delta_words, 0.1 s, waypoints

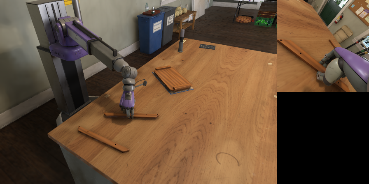R -55 677 743, -2 100 1, -7 0 -100, 20, tips 15 27 121, 24 64 123, 6 62 122, -8 29 65, -17 31 58. Base. Camera 698, -1 58 82, 100 2 0

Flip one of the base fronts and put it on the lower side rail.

R down 1 tipaway 1 close 15t501507498i499497499m500496499r500499500l500500501 B500500500
